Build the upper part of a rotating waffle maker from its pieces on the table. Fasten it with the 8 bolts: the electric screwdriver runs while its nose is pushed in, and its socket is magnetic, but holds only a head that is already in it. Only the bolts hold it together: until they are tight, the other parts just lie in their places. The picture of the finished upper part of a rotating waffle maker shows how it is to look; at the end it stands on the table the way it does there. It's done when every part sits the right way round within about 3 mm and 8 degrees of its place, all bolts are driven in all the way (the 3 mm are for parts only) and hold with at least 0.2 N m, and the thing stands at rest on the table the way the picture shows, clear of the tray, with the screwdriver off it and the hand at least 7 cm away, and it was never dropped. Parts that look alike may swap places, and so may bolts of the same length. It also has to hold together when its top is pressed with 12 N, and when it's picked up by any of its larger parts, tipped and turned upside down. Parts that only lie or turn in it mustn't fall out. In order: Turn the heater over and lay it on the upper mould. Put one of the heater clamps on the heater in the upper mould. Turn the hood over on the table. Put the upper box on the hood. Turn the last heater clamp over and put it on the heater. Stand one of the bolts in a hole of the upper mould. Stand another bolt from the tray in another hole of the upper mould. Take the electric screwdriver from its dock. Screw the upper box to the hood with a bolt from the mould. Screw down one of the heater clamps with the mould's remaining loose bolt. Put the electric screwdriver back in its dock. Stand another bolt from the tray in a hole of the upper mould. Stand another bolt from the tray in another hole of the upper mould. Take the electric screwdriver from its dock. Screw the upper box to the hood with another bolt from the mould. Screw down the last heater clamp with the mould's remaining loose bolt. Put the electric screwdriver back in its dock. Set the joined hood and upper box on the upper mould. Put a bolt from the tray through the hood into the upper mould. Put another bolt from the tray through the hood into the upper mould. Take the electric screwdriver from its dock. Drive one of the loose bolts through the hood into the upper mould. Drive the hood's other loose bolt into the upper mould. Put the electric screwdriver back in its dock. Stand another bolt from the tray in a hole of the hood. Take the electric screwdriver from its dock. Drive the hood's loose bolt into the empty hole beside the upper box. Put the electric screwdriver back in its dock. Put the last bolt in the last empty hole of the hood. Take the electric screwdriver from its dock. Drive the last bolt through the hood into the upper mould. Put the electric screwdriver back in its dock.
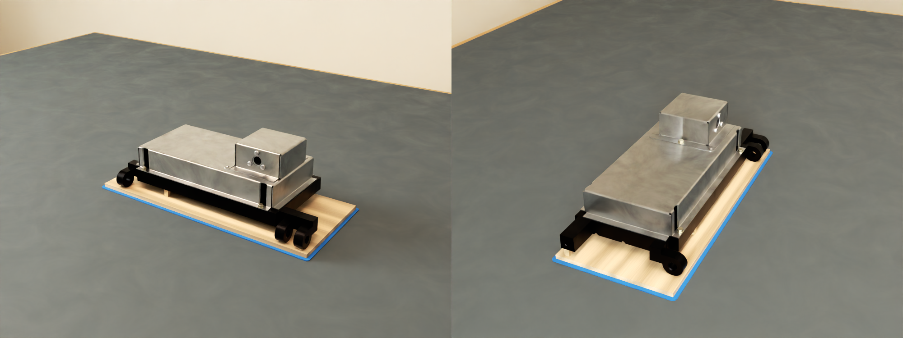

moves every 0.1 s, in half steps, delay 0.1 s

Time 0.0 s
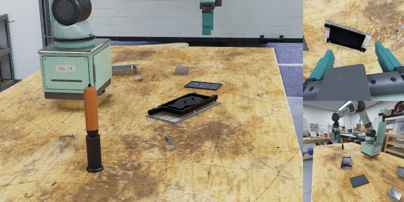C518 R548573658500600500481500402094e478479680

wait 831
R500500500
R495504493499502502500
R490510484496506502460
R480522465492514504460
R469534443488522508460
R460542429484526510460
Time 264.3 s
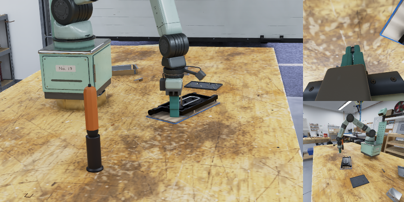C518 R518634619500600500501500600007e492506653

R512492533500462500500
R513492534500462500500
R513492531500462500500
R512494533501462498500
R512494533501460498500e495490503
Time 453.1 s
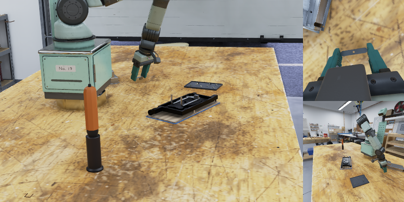C518 R483643781476595520566501575059e509522722

R500494500475504480500e447450581
R500496500474506478500
R500496500473506476500
R503496500473506476500
R502496501473506476500
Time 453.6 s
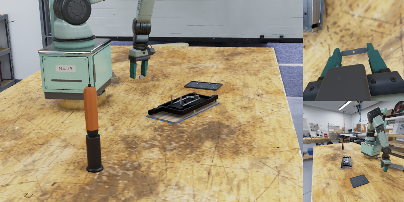C518 R483642780496600497571505571059e494512743

R501498498472506474500
R500498500473506473500
R500498500475506474500
R501498498475506474500
R501498498476506473500
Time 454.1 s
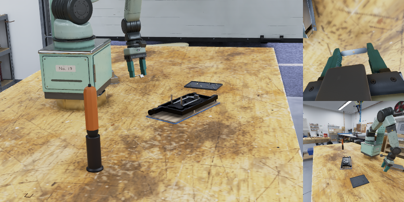C518 R483642780516596476575504566059e479512759

R501502498478504474500
R498508499481504479500
R498512499486504486500
R498514499492502491500
R500510500
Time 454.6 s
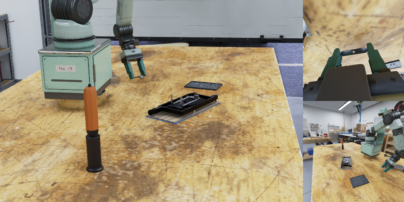C518 R483644780530587461578501563059e471519769

R500506500
R500502500
hold
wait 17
R500504500
R500506500
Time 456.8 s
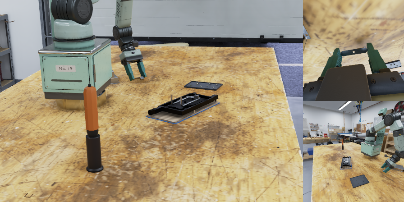C518 R483645780530587461578501563059e471519769

R500506503
R500506503
hold
R500504500
R500504500
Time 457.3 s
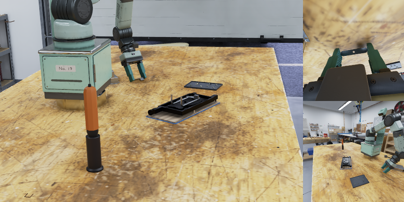C518 R483646780530587461578501563059e471521770

R500504500
R500504500
R500500500
hold
hold
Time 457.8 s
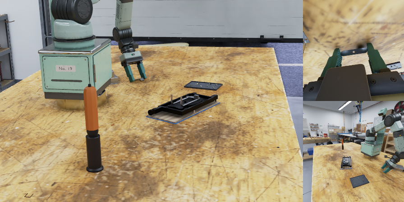C518 R483646780531587461578501563059e471521770

hold
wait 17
R500500500500500500513
hold
hold
hold
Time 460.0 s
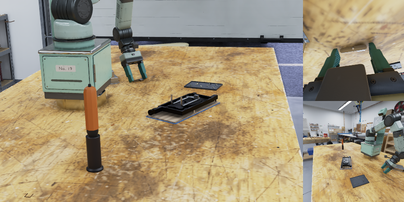C518 R483646780530587461578501563072e471521770

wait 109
R499496502
R497490503
R496482505506500505500
R498478506514500511500
R505478504520500517500
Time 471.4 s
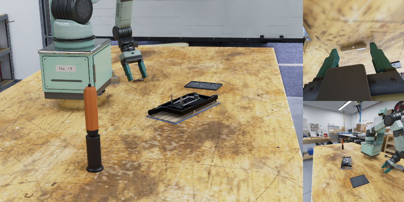C518 R482644781528589464578501563072e472517767

R508480499526500522497
R513484497531500525500
R514488499532500527500
R517494498531500525500
R517496498531500525497
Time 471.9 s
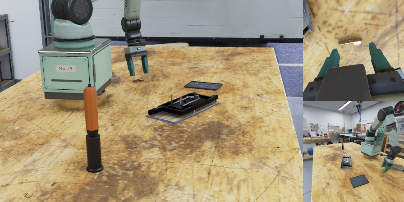C518 R485640781510599488578500563069e485508751

R514504499526500522500
R511514499522500518497
R507520498515500513500
R503522500508500506497
R500516500
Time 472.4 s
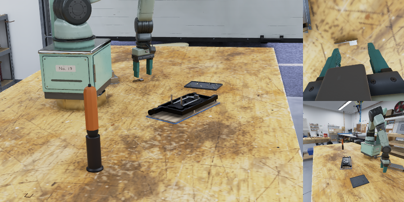C518 R488642781494600507577500563060e496511740

R500506500500500500497
R500500500
R500500500500500500497
hold
R500500500500500500497
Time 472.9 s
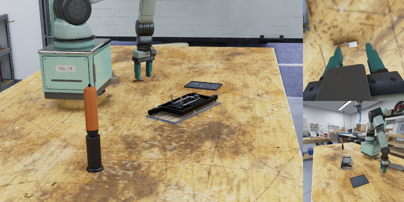C518 R488644781494600507577500563054e496512740

hold
R500500500500500500497
hold
R500500500500500500497
hold
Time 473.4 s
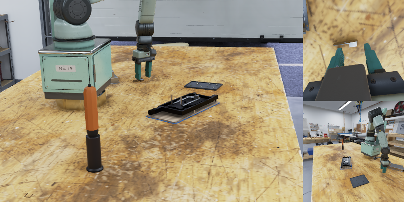C518 R488644781494600507577500563045e496512740

R500500500500500500497
hold
R500500500500500500497
hold
R500500500500500500497
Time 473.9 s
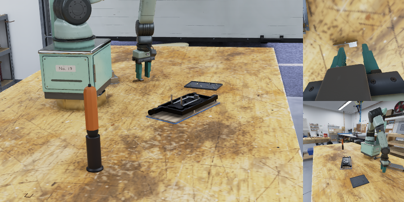C518 R488644781494600507577500563039e496512740

hold
R500500500500500500497
hold
R500500500500500500497
hold
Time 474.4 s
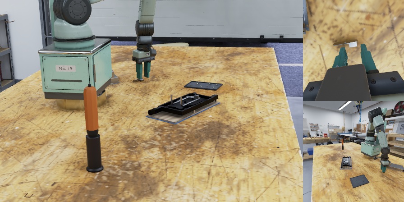C518 R488644781494600507577500563030e496512740

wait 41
R500502500
R500504500501502498500
R499506502
R497510503
R499512504498500499500
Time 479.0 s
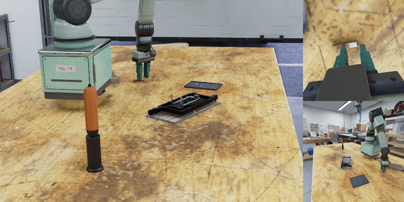C518 R488645781495600508578499563030e495512742

R499512502
R500510500
R502508501
R502506501
R500504500
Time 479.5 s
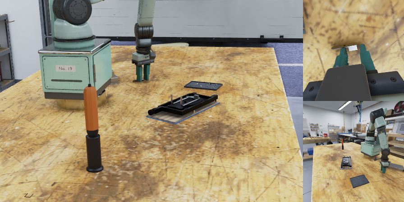C518 R488647781495600507578499563030e494514744

hold
R500502500
R500500500500500500470
hold
hold
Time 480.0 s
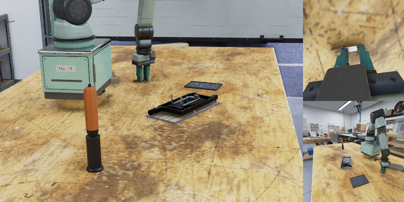C518 R488648781495600507578499563017e494514745

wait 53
R500498500
R500494500
R502486494497502500500
R506474489492506501500
R515468479483510499500
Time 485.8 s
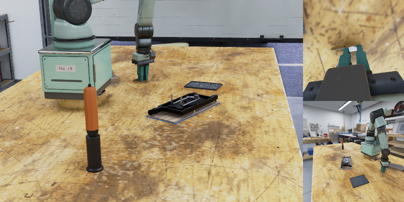C518 R488645780495600505579501561017e495513742

R524466468476514498500
R529468459468516497500
R534474453466516498500
R536478450465516495500
R536484447465518495500
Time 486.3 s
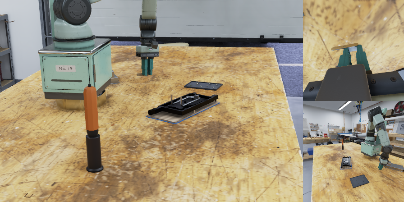C518 R496637769496598479587514548017e496510739

R536488447467518493500
R536490447465516492500
R537490445466516490500
R537492442465516489500
R536496444465514489500
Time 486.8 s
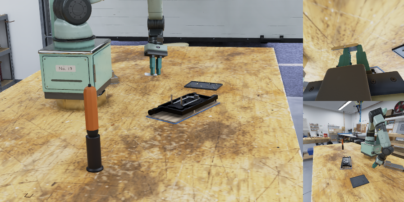C518 R505635756497588453594519530017e496514742

R537498445466514488500
R540502445466514488500
R539504446467512486500
R539504446466512485500
R537506445466512485500
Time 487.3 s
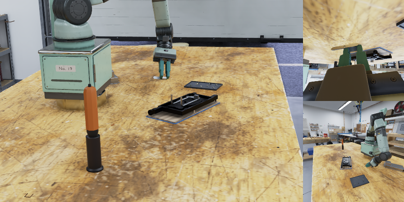C518 R515635740498568427598514511017e497524748

R537510445467510483500
R537514445467508483500
R534518453469508485500
R526526462475506487500
R517528473482504490500
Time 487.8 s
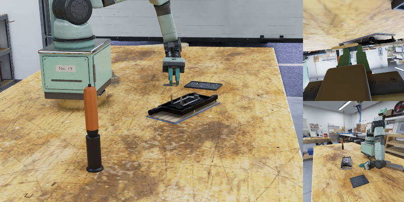C518 R524638728499547412600503500017e498540752

R509524486489502494500
R504514495
hold
hold
R500500500
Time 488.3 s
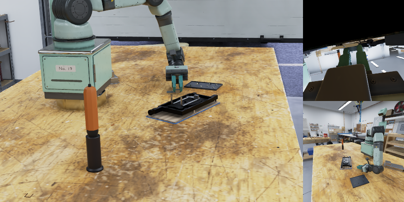C518 R525642725499541409600500499017e498546753

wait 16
R500502500
R502506501
R502508501
R500506500
R498504499
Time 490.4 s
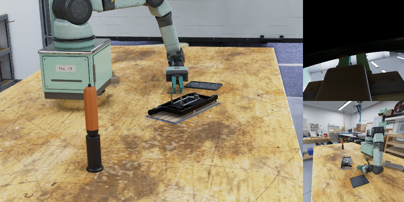C518 R526644725499541409600500499017e498547753

R500504500
R502506501
hold
R500500500
hold
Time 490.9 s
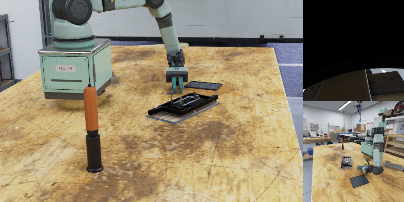C518 R526644725499541409600500499017e498548753

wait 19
R502500501500500500514
R502500501500500500512
R500500500
hold
hold
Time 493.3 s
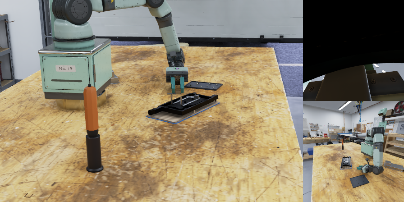C518 R526644725499541409600500499029e498548753

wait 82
R499498504
R499496507501500498500
R500494513504502495500
R500494516509504489500
R500494513514508483500
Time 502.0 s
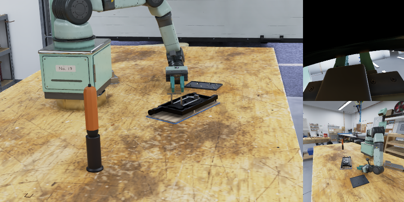C518 R526643727499543410600497498029e498546754

R501494506518512478500
R500494500520516475500
R500496500523518475500
R500496500523518475500
R500496500523518475500
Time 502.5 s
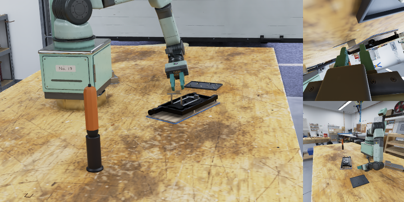C518 R526642728499558419596478483029e498534751

R500496500522518477500
R503496500522520477500
R502496501522522479500
R500496500522522479489
R500496500524524481500
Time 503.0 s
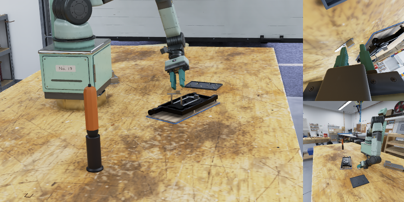C518 R526641729499573432585464461029e498524746

R501498498524524481500
R503498500522524482500
R499498502522526482500
R500496500523526485500
R500496500523526485500
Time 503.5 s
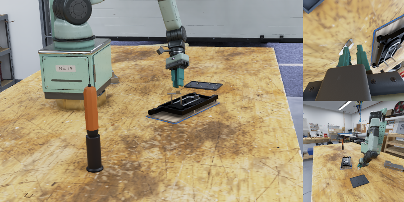C518 R526640728500586448566461436018e497515740

R500496500521526487500
R500496500523528488500
R501496498523528488500
R501498498523530488500
R501498498522528492500
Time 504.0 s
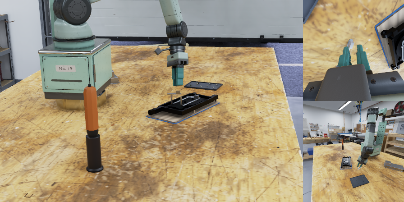C518 R526639728500594467543470415018e498508733

R500498497524528493500
R500498500524530493500
R500498500522530495500
R501500498521530497500
R501500498521530497500
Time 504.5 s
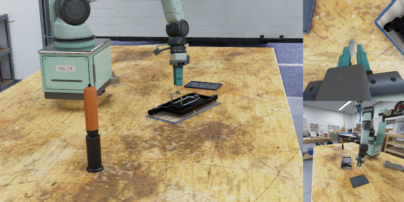C518 R526639728500599486517487402018e500505722

R501506498520526498500
R501516498516520500500
R500520500510512500500
R502520501
R500514500
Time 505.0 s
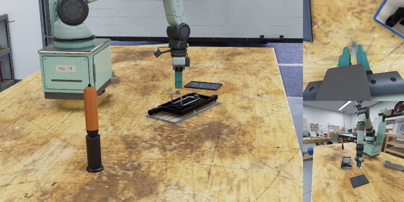C518 R527642728500600500498500400018e503507714

hold
R500500500501500498500
hold
hold
hold
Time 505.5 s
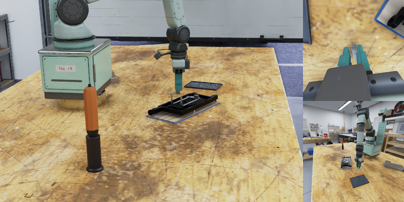C518 R527643728500600500498500400018e504507714

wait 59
R500502500
R499504502
R499508502
R500510500498500499500
R500512500
R499512502
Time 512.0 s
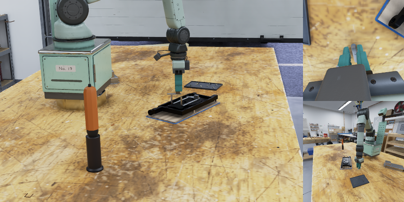C518 R526645728501600500498500400018e504509716

R500510500
R500508500
R500508500
R500506500
hold
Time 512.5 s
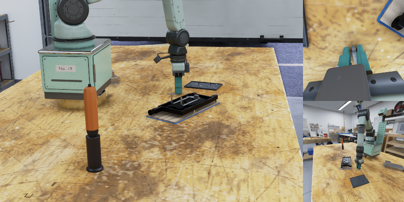C518 R526647728501600500498500400018e505511717

R500500500500500500482
hold
hold
hold
hold
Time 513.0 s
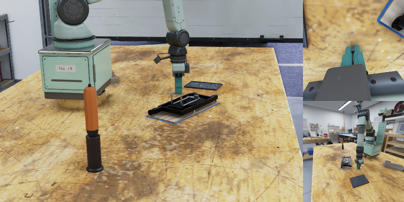C518 R526648728501600500498500400007e505511717

hold
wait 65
R500498500
R501494498
R501484493500504500500
R501470486500508500500
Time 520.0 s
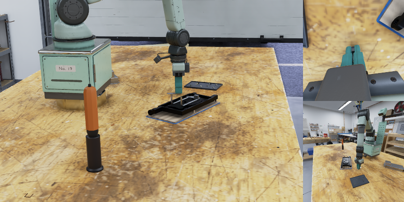C518 R526645727501600500497500400007e505509716

R507458469500514500500
R511450449500520500500
R512450429502526501500
R510456418502528501500
R511464408500530500500
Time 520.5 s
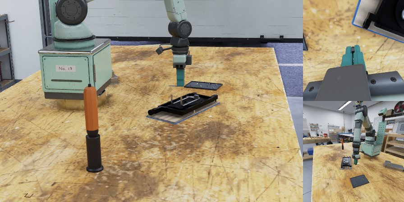C518 R529634713501600500478500402007e500499702

R509474407500530500500
R510482402500530500500
R512490401500530500500
R513498399500530500500
R513508402500530500500e498514426
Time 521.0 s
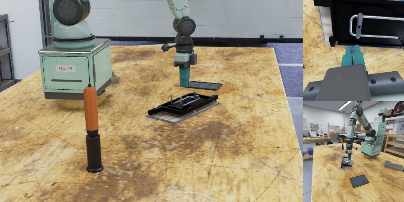C518 R531630687501600500452501412007e498497684

R511518414500528500500
R511528426500524500500
R508530450500516500500
R504526473500510500500
R502516488
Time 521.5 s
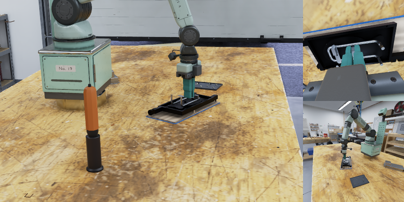C518 R533637671500600501437501423007e499503672

hold
hold
R500500500
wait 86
R502502501
R502504501
hold
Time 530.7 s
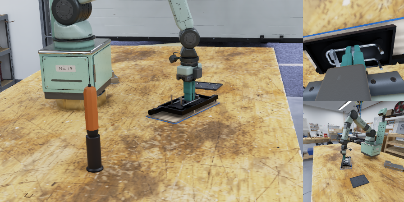C518 R534637670500600501437501423007e500504672

hold
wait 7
R499502502
R499504502
R500506500
hold
